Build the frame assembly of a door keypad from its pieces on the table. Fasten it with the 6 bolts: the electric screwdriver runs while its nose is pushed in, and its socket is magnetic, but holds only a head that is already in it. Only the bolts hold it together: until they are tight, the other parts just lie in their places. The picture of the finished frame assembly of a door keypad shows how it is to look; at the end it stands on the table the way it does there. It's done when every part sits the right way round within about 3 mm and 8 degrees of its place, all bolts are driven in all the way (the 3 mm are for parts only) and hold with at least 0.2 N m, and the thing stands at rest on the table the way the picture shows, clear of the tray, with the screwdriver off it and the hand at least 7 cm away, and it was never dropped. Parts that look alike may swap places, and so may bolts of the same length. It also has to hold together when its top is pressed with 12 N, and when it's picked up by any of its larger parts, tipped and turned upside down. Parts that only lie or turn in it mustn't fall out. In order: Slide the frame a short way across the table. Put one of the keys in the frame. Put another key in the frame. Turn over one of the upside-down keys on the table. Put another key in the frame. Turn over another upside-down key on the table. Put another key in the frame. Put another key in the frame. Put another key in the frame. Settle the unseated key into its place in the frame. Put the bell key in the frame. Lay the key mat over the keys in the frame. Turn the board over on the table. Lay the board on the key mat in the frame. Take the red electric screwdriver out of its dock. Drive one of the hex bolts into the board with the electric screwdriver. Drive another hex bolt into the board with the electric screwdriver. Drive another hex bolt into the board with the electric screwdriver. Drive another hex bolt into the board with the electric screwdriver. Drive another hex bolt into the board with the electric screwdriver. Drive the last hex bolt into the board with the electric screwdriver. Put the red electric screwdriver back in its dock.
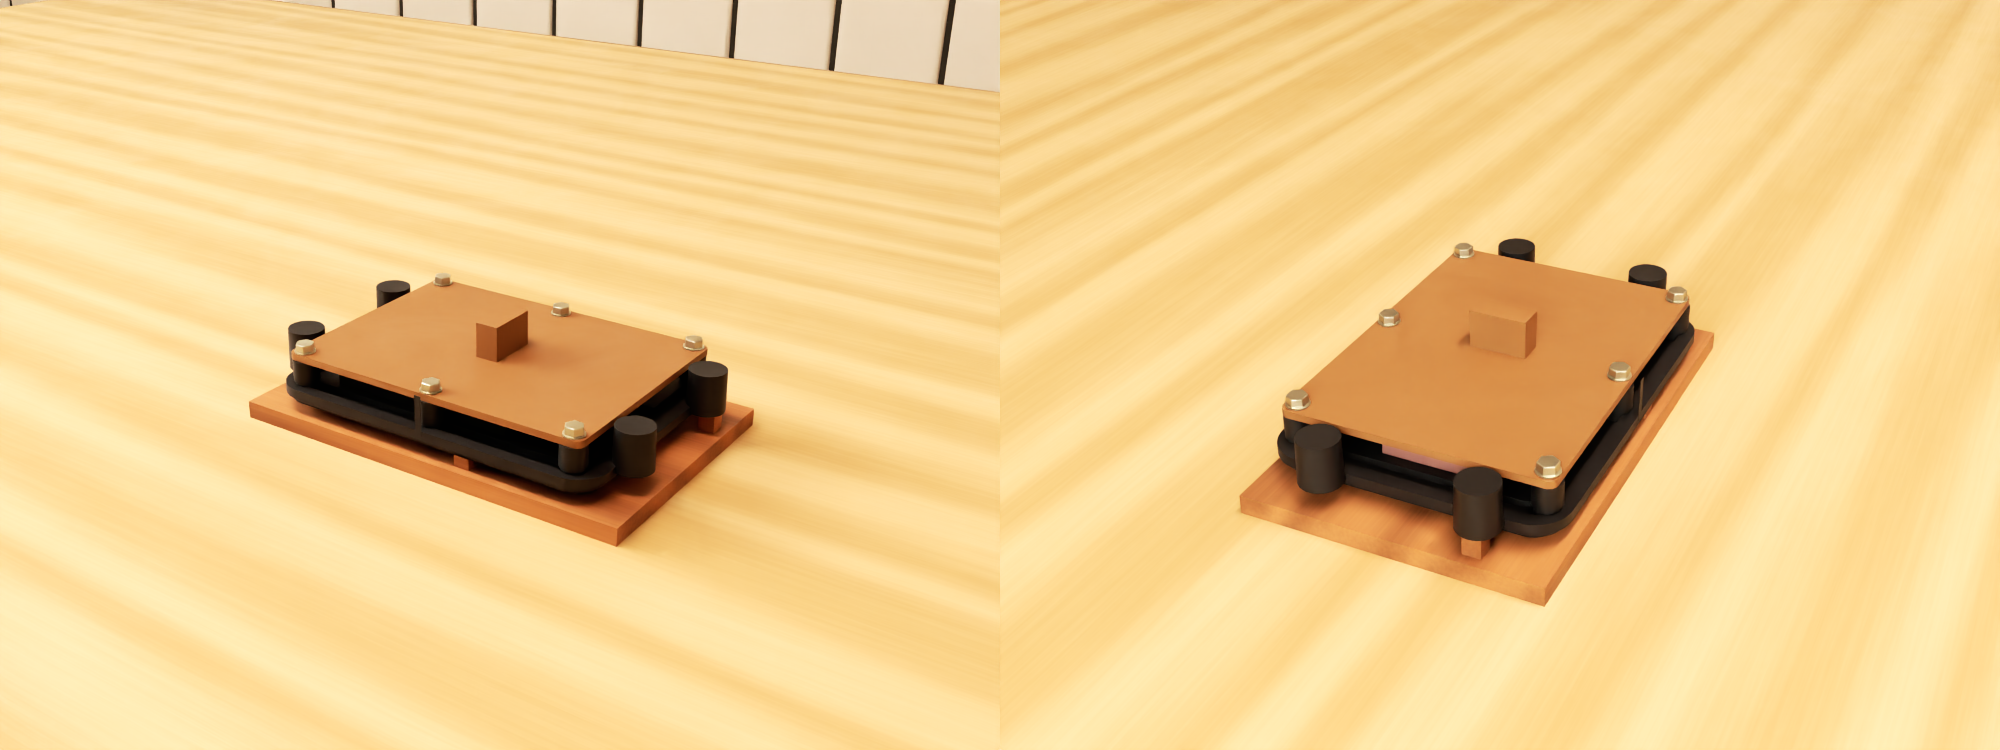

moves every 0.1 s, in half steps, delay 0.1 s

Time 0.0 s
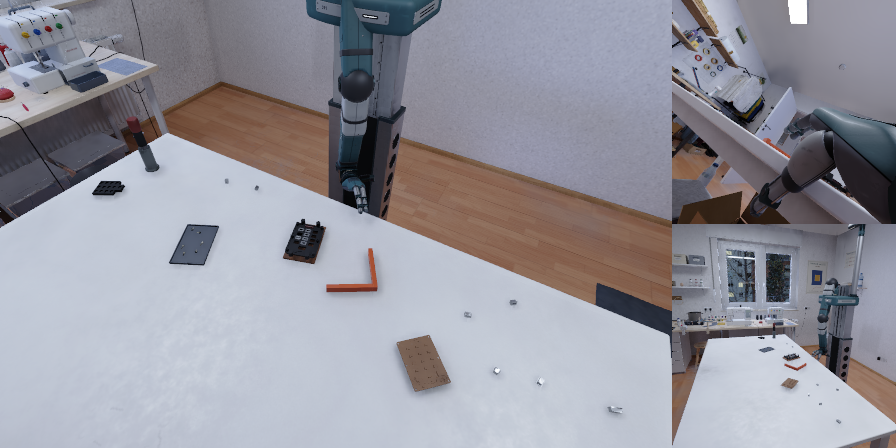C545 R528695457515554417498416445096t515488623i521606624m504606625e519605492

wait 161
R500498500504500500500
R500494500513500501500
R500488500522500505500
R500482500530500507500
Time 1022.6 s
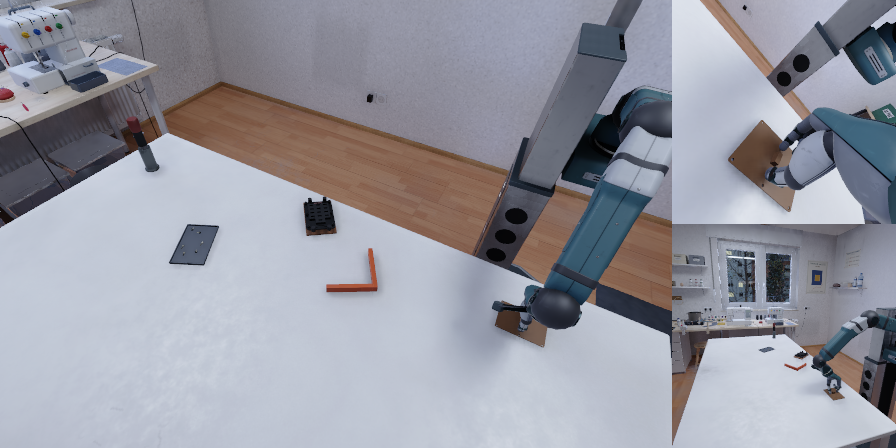C545 R618688360509599495551499586018t515523625i515571625m507543575e644578389

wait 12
Rt500505500i500498500
Rt500507500i500495500
Rt500507500
Rt500506500i500495500
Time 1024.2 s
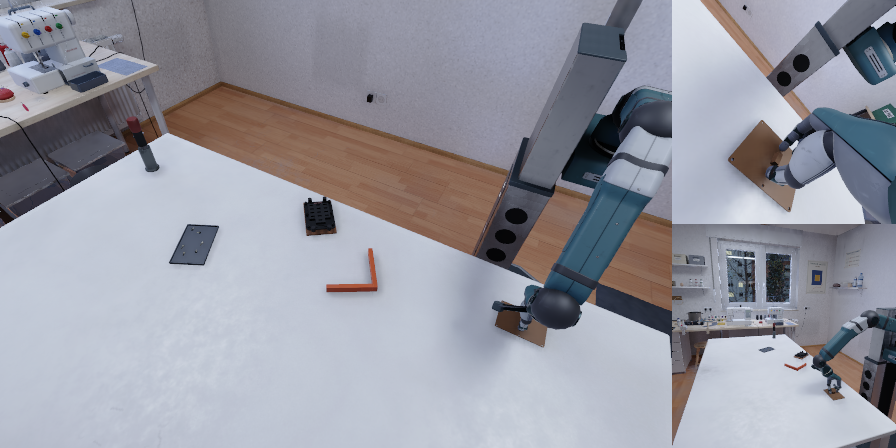C545 R618688360509599495551499586014t515527625i515569625m507543575e644578389

Rt500505500i500495500
Rt500505500i500495500
Rt500506499i501495500
Rt500503499i500498499
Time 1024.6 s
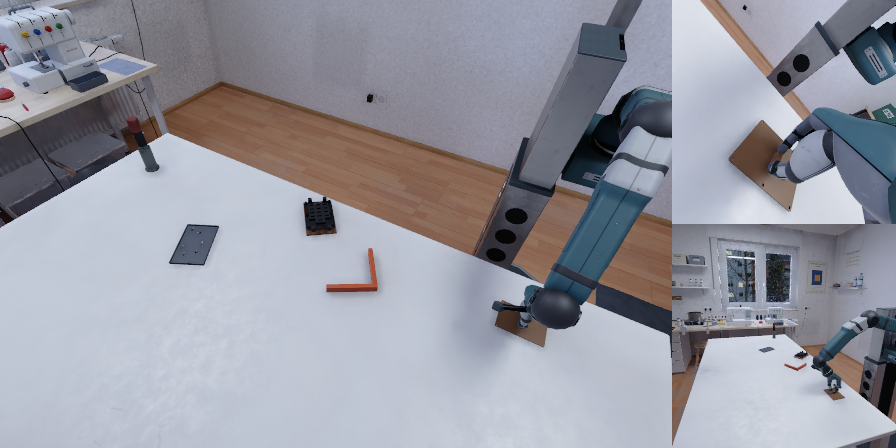C545 R618688360509599495551499586006t515533625i515563626m507543575e644578389

Rt501508498i501493498m500500498
Rt501512496i502488496m500500497
Rt501514495i502487496m500500497
Rt501514495i502487496m500500497
Rm500500497
Rt501513496i502486496m500500497
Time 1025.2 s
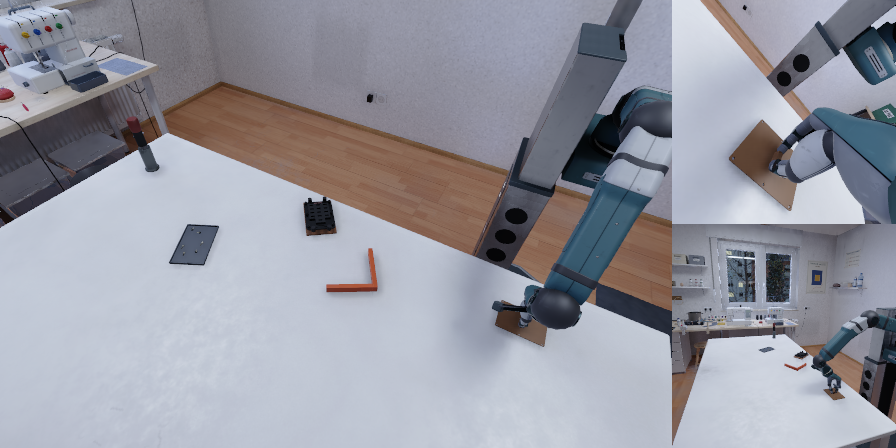C545 R618688360509599495551499586003t515535624i515562625m507543571e644578389

Rm500500497
Rm500500497
Rm500500497
Rm500500497
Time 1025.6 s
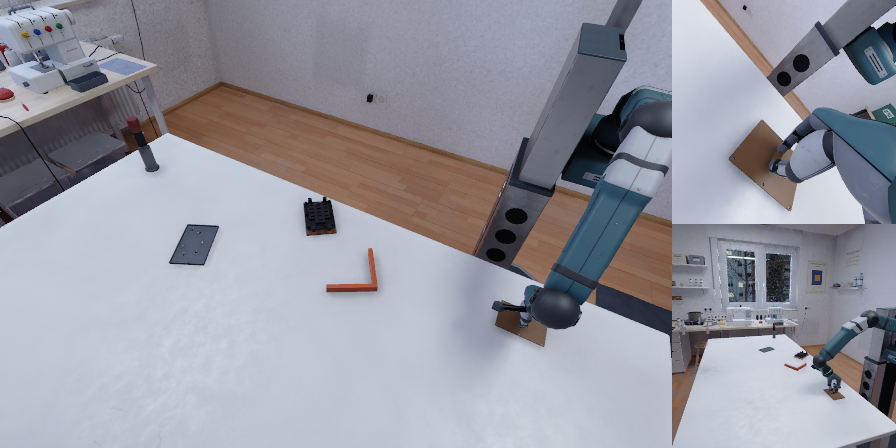C545 R618688360509599495551499586003t515535624i515562626m507544567e644578389

Rm500500497
hold
Rm500501498
hold
R500490500
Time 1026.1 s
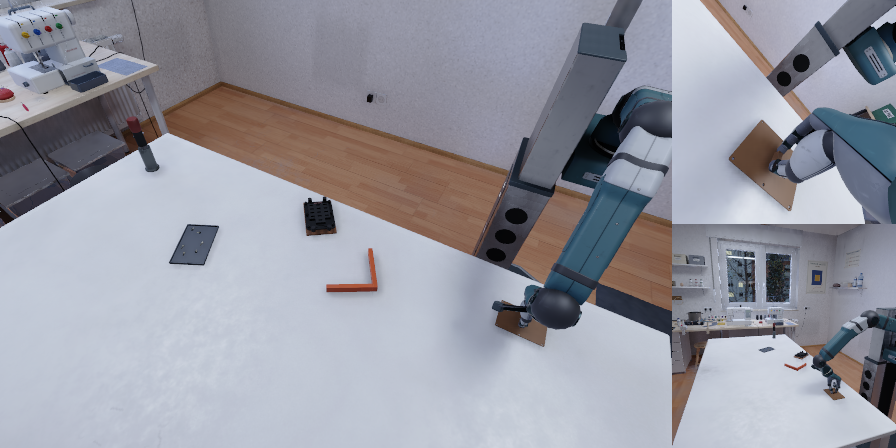C545 R618688360509599495551499586003t515535624i515562626m507544563e644578389

R498474501498500501500
R496462500496496500500
R491460499490490497500
R487462494483484495500
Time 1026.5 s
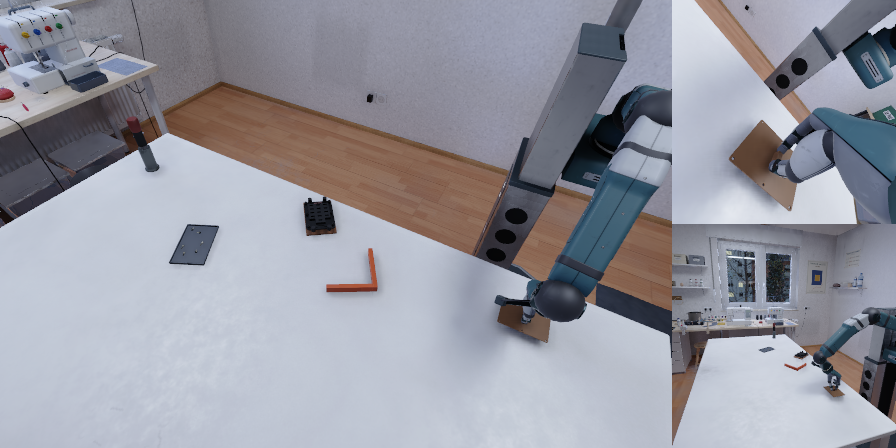C545 R617682360510599493549502587004t515535624i515562626m507545563e644574390

R484464491479478495500
R481472488476474494500
R479486489476474494500
R480496486477474496500
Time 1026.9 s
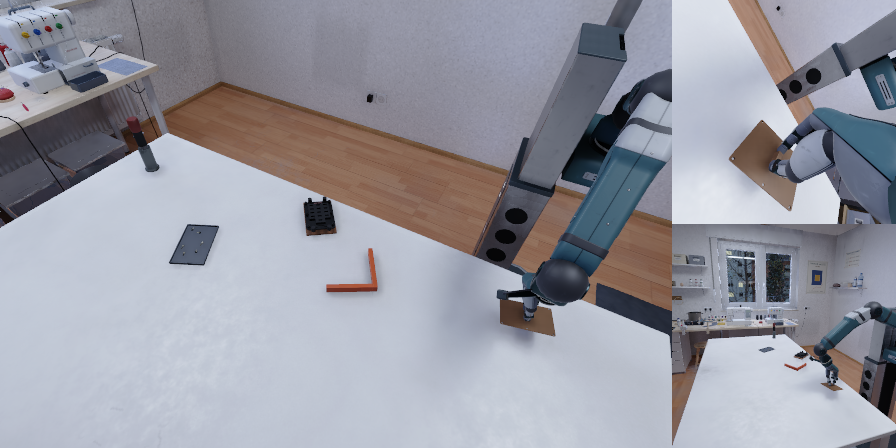C545 R614675357516596479533515593004t515535624i515562626m507545563e645567394

R481500483478472498500
R481500483478472498500
R479500484478472499500
R479500484480470499500
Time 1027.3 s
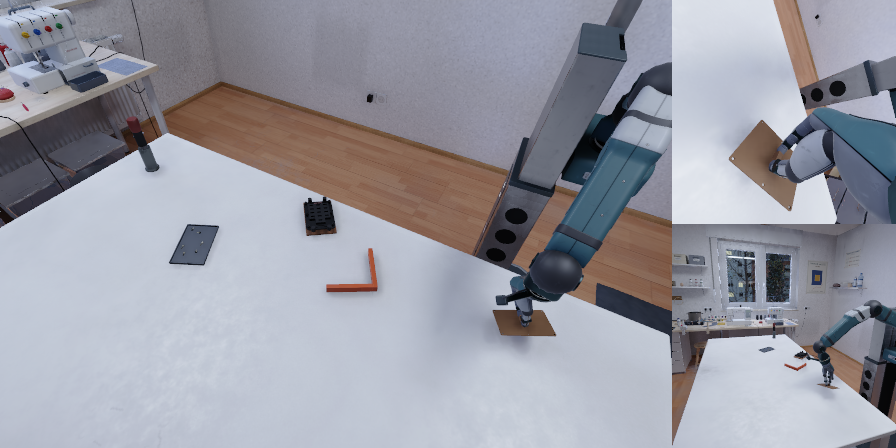C545 R609675353524592468514530595004t515535624i515562626m507545563e644565396

R482500485481470501500
R481502483480470503500
R479502484482470502500
R479500484482470502500
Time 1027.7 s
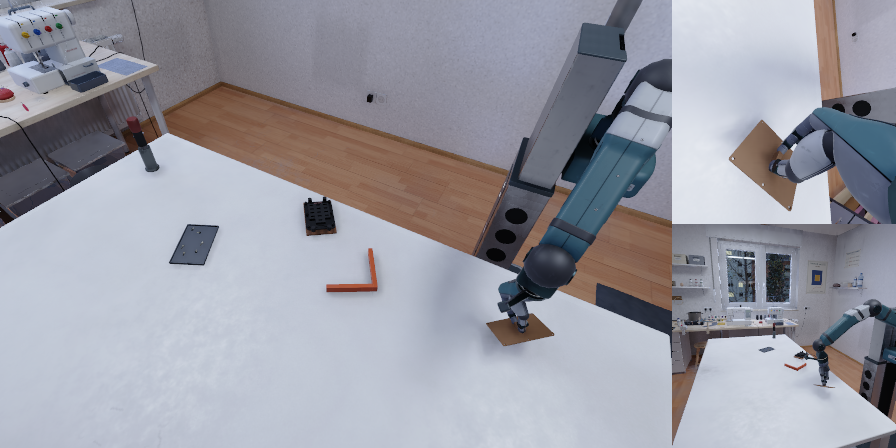C545 R605675349532586461492543590004t515535624i515562626m507545563e643564397

R480500486482468504500
R480500486482468504500
R479500484485470506500
R480500482485470506500
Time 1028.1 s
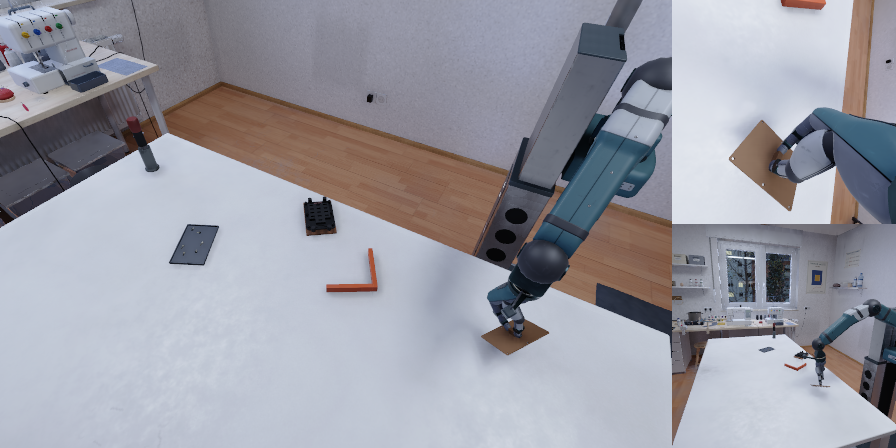C545 R601675346540582459470554579004t515535624i515562626m507545563e642564398

R480500482486468507500
R480500482486468507500
R479500482488468509500
R479500484488468509500
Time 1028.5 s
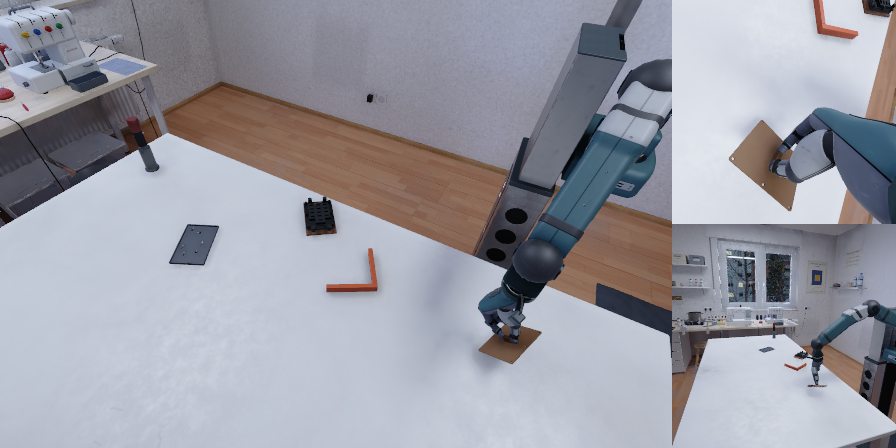C545 R597675342546580461450559563004t515535624i515562626m507545563e641565399

R479500484488468509500
R481500483489466510500
R481498483489466510500
R481498483490468512500
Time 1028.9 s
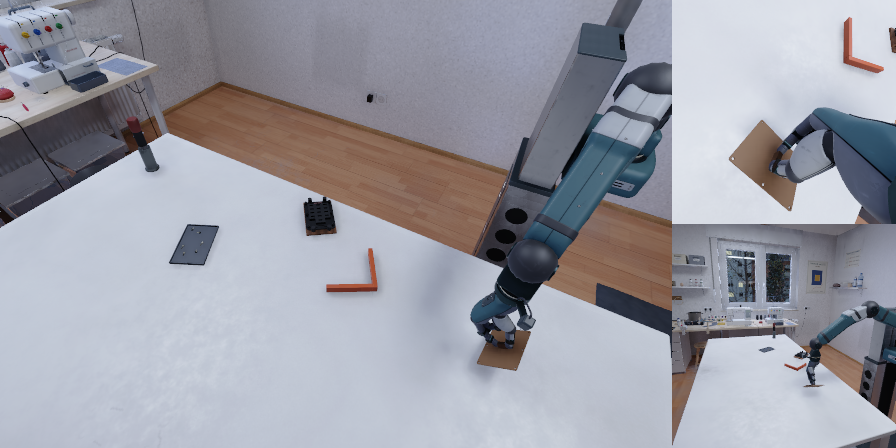C545 R593676338550580467432560543004t515535624i515562626m507545563e640566399

R481500483491468512500
R481500483491468512500
R480500482492468514500
R482498481492468514500
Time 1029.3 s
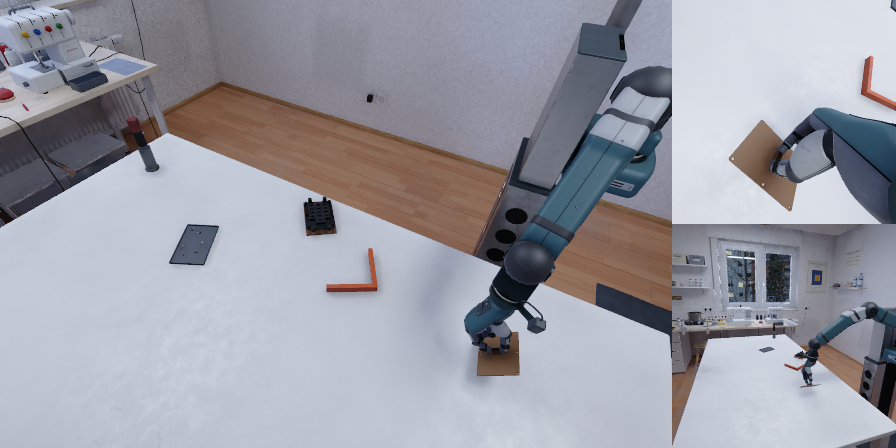C545 R588676335550583474419555520004t515535624i515562626m507545563e639567399

R483498483495468515500
R484498485495468515500t502513496
R484498485495468515500
R485498482495468517500i502486495
